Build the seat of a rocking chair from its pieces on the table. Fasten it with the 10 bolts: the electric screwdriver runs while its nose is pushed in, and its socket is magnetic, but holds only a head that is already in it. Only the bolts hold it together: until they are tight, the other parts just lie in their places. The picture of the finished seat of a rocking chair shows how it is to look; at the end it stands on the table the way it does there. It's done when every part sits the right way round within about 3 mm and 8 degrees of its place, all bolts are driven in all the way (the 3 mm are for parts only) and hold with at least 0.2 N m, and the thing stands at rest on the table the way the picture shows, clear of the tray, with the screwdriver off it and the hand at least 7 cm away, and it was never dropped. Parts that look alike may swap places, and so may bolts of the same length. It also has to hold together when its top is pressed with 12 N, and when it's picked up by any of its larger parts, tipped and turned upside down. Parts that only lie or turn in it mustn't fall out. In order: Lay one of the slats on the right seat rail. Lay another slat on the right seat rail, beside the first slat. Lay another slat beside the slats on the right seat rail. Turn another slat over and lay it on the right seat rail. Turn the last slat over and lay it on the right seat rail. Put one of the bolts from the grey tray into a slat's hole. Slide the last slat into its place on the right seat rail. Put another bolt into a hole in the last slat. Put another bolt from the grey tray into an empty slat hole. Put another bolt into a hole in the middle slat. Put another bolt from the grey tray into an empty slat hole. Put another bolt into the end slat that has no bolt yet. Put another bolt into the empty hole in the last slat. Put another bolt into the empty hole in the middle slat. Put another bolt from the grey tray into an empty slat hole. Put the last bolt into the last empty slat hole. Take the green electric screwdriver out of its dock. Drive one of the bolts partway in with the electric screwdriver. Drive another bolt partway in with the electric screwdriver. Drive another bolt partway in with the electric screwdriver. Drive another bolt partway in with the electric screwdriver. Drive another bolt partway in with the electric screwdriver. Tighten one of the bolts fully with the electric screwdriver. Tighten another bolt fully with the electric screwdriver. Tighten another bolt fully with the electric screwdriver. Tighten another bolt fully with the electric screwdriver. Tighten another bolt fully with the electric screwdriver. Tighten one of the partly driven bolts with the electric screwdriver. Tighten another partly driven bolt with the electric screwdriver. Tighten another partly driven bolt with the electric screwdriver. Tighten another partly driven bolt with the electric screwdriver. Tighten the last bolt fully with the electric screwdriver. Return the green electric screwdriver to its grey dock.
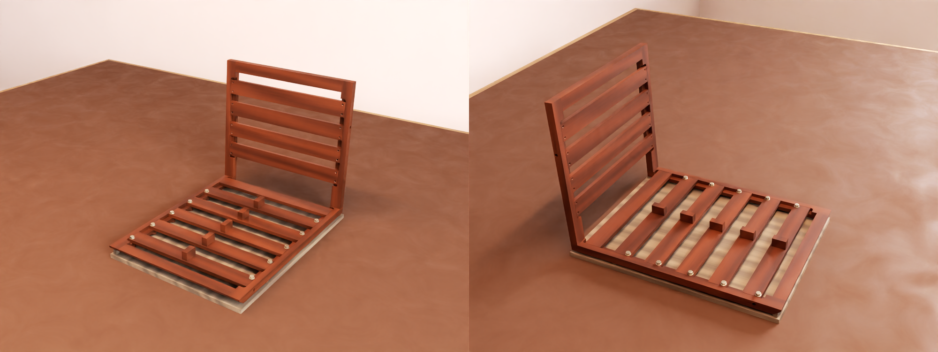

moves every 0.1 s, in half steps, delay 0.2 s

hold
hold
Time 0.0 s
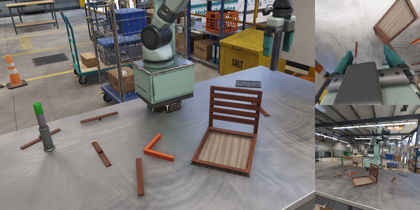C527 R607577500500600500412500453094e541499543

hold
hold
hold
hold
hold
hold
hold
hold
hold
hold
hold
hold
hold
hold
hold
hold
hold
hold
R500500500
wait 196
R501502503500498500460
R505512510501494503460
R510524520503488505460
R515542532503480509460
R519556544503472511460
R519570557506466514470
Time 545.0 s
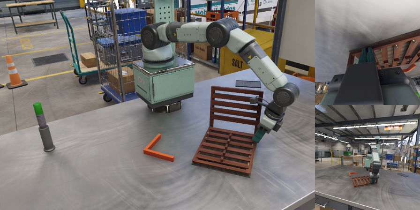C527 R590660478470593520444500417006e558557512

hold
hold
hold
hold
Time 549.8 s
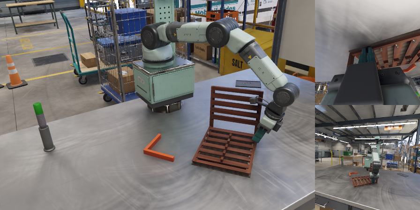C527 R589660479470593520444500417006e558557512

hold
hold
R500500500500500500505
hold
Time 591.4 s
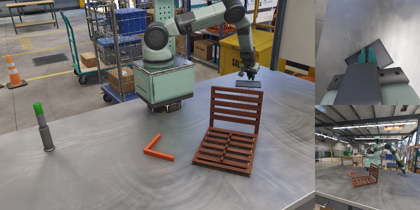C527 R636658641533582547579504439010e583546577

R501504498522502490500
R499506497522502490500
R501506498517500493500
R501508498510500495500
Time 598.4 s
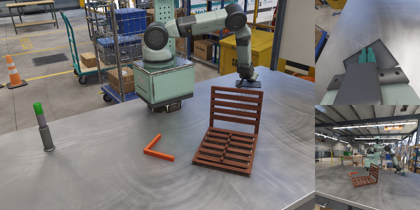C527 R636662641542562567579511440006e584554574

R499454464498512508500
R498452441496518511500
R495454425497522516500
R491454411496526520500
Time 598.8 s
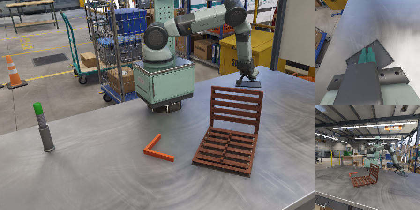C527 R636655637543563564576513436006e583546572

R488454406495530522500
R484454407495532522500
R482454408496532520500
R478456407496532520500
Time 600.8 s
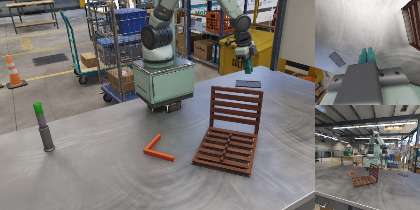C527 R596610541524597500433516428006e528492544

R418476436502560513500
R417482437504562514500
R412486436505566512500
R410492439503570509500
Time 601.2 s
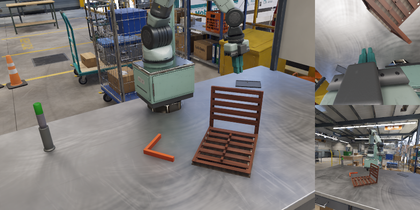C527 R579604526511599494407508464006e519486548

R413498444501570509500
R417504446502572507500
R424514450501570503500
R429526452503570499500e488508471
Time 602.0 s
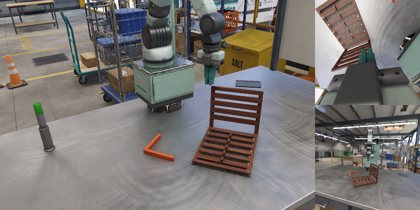C527 R544607502498600496423501564006e511486544

R461570439501570485500
R469574441499564485500
R475580441499562483500
R481582443500560481500
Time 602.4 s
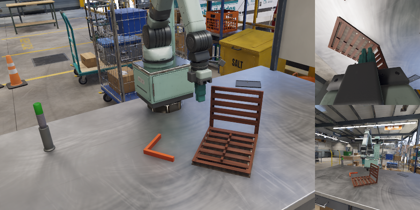C527 R534620490505600497468504595006e511493530

R482584444502556482500
R487578450502546482500
R491572455501540484500
R493564464500532487500
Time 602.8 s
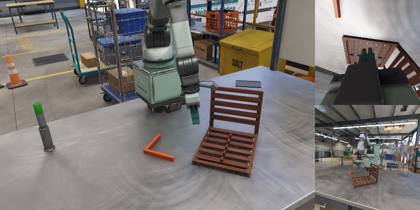C527 R529638477515599494514504599006e505506511

R498552474499520489500
R499540485501512492500
R500526494499506496500
R499514497
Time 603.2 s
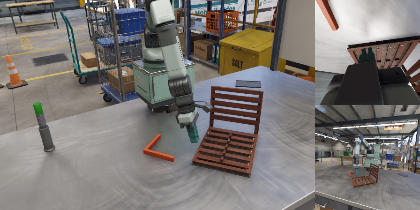C527 R527653469523597490538500593006e495520499

R500506500
R500500500500500500500
hold
R500500500
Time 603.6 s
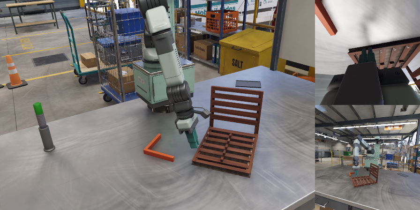C527 R527657468525596489541500591006e493524497

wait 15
R503500499
R506502500
R509504499
R508504496
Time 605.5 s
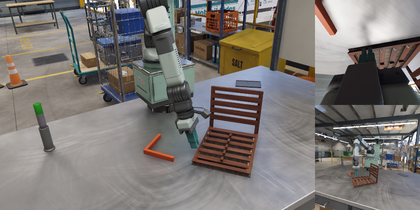C527 R527657468525596489541500591006e493524497

R508504496
R505504497
hold
R502502501
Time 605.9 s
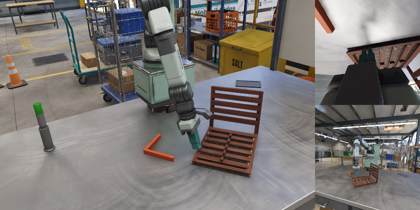C527 R529658467525596489541500591006e494525497

R502504501
hold
R500502500
R500502500
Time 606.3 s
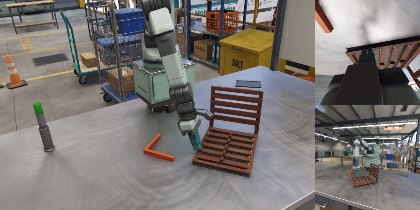C527 R529658467525596489541500591006e495526496

hold
hold
R501502498
hold
hold
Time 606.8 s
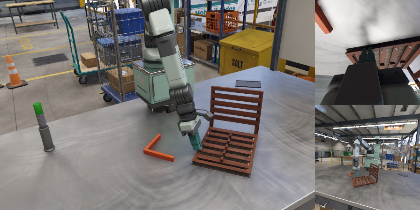C527 R529659467525596489541500591006e495526496

R502500501
R501500503
hold
R499500502
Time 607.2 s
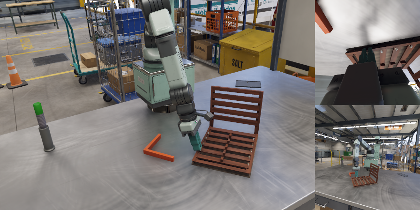C527 R530659467525596489541500591006e495527496

hold
hold
hold
R498502499499500497500
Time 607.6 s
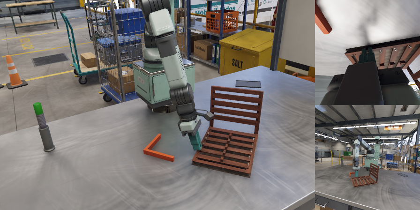C527 R530659468525596489541500591006e495526496

R498502499497500495500
R498502499496500492500
R498502499496500492500
R498502499498500493500
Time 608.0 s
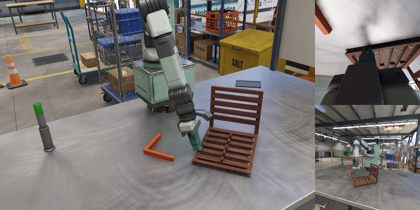C527 R529659468527596488541500591006e492527495

R500502500498500493500
hold
hold
R500502500
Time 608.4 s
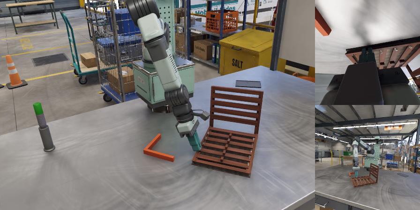C527 R529660467532594486541500591006e484530495

hold
R500504500
hold
R500502500
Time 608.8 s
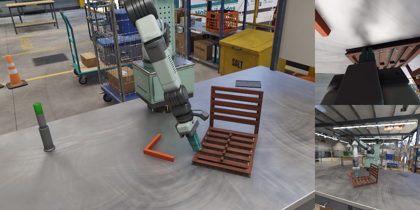C527 R529660467533593486541500591006e483530495

R500502500
hold
hold
hold
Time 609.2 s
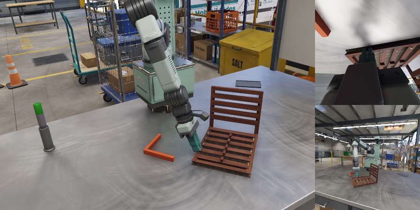C527 R529660467533593486541500591006e483531494

hold
hold
hold
hold
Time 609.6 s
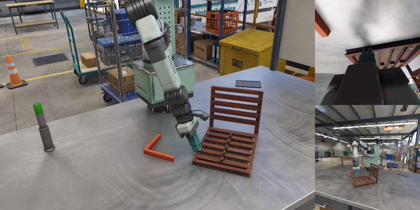C527 R529660467533593486541500591006e483531494

hold
hold
hold
hold
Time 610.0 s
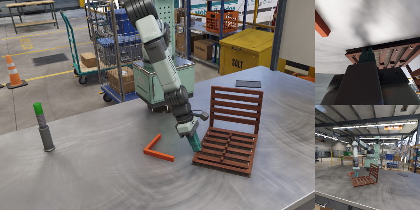C527 R529660467533593486541500591006e483531494

hold
hold
hold
hold
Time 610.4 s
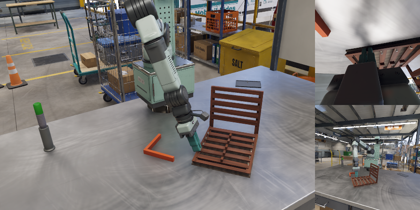C527 R529660467533593486541500591006e483531494

hold
hold
hold
hold
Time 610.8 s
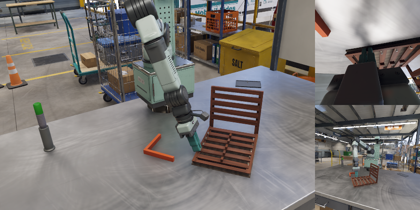C527 R529660467533593486541500591006e483531494

hold
hold
hold
hold
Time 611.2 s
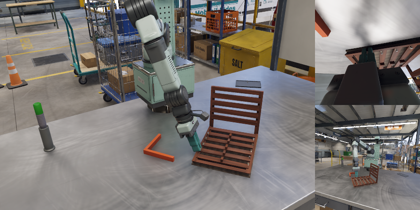C527 R529660467533593486541500591006e483531494

hold
hold
hold
hold
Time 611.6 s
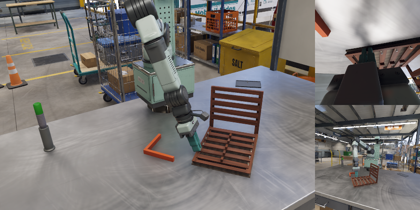C527 R529660467533593486541500591006e483531494

hold
hold
hold
hold
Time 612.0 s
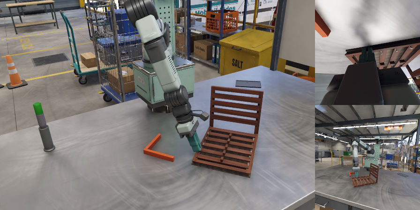C527 R529660467533593486541500591006e483531494

hold
hold
hold
hold
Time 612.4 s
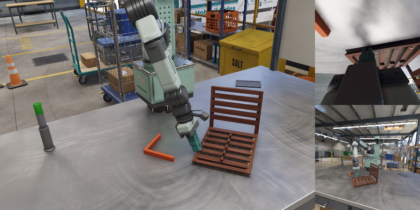C527 R529660467533593486541500591006e483531494

hold
hold
hold
hold
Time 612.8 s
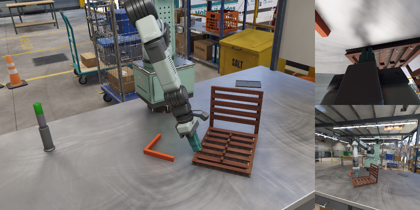C527 R529660467533593486541500591006e483531494

hold
hold
hold
hold
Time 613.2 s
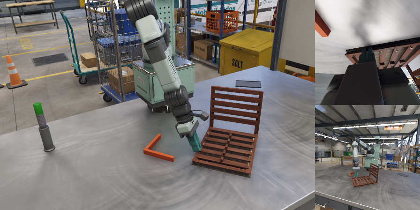C527 R529660467533593486541500591006e483531494

hold
hold
R500502500500500500505
hold
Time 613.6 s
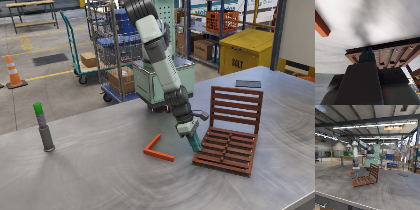C527 R529660467533593486541500591006e483531494

hold
hold
R501496498
R501482498
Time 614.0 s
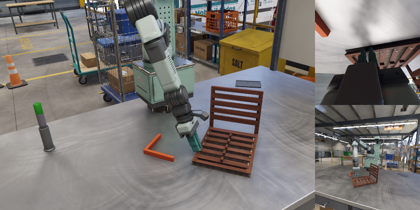C527 R529660467533593486541500591011e483531494

R503462505499496502500
R504444514499488502500
R508428528499476504500
R510418539498462506500
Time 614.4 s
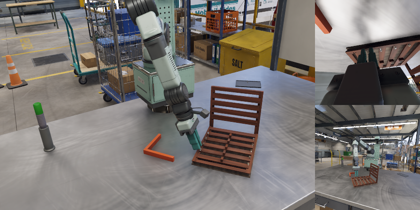C527 R530656468532594486540500592011e484527496

R516414549498452508500e517422558
R519414559498444508500
R519416563496440505500
R523418564496436505500
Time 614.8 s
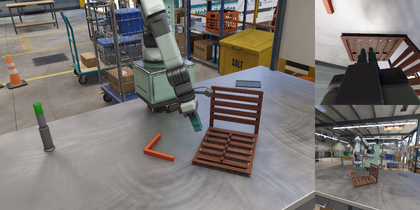C527 R532639476531595493514503599011e488510507

R530420564495430503500
R535426562496428501500
R542434560496426501500
R545444557494428500500
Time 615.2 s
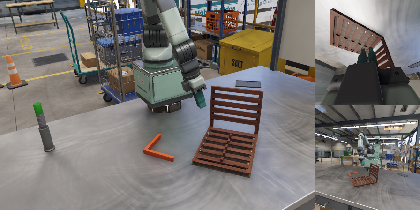C527 R537621489529596503467507594011e489497521

R550452554495428496500
R554458553494426494500
R561466553494428494500
R565476553494430494500
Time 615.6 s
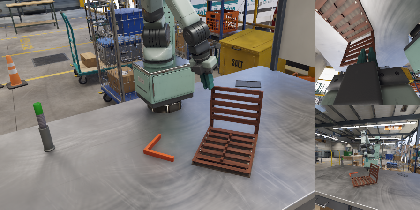C527 R546608502524596513423511563011e490491530

R571486553492430491500
R576492556491428489500
R581498560491428489500e536522467
R583506563491432489500
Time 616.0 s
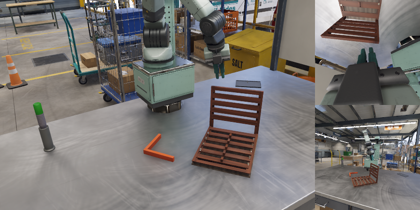C527 R560602514520596520402518513011e495491530

R580514564492434487500
R576518563492436487500
R576522565492440487500
R578528570492442485500e571540475
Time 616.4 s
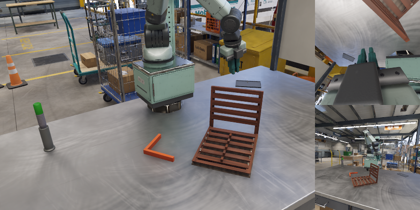C527 R578603527517596523412525460011e505496523

R573530572494444486500
R568530575494444486500
R564530573492448485500
R566534576492450485500
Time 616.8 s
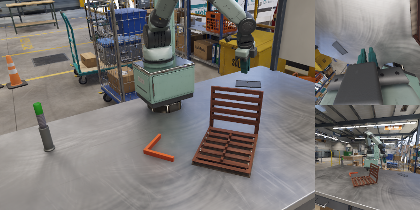C527 R595609543516595525442530424011e520505518

R563538579495452484500
R557540584495452484500e575546510
R550538586495454484500
R548536587495454484500
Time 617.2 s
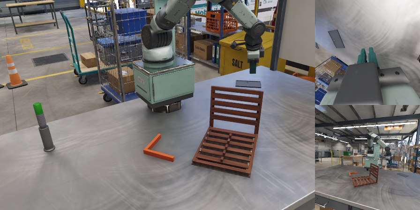C527 R609617559516595527479530407011e538513520

R544538590496454486500
R541538589496458486500
R539540593497458484500
R534540589497458482500
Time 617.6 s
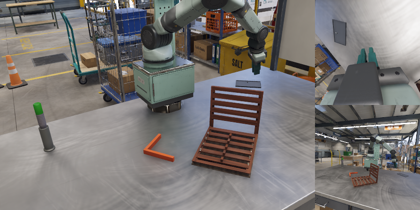C527 R619625578517594529516527405011e553523525

R530540590497460484500
R527542593497460484500e554550549
R524542594497460484500
R520542595497462482500
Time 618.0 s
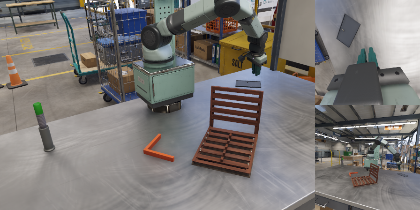C527 R627634599518593533548521415011e567533535

R515542595499464483500
R512542599499464485500
R508542593499466485500
R506540586498470487500e526550555
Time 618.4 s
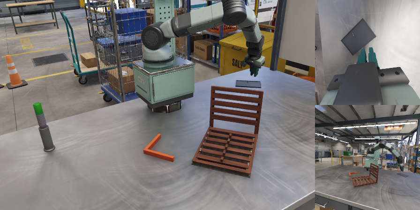C527 R631644620519591536573512433011e577543547

R505534569499476489500
R500530557501480490500
R499524542501484492500
R500518525499492496500
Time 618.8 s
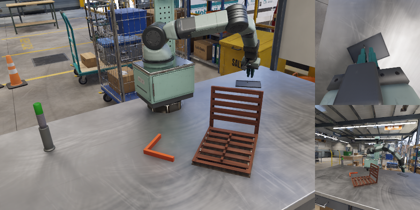C527 R632652638518590540587504451011e583554559

R498512512499496497500
R499506504
hold
hold
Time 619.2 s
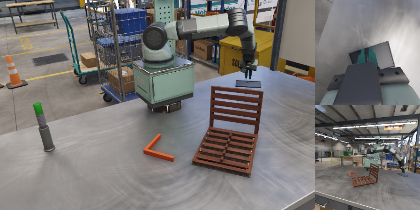C527 R632657645519589541591500459011e584558565

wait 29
R500500500502500501500
R501502498507500498500
R499504497513500494500
R499504497518500491500
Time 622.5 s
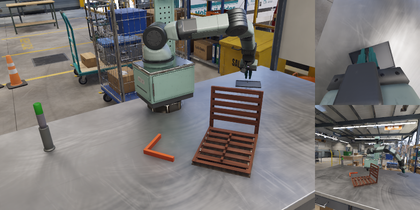C527 R632657645518589541591500459011e584558564

R499502497522500490500
R499504497523500488500
R499504497523500488500
R496506501524500491500
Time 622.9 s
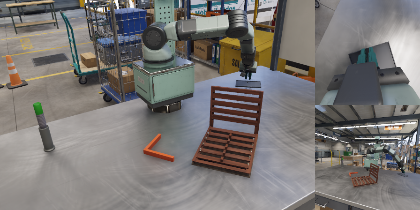C527 R632658645523582552591500459011e584559559

R496506499522500490500e503474537
R499504497520500492500e501486528
R503504497518500491500
R501508498513500494500
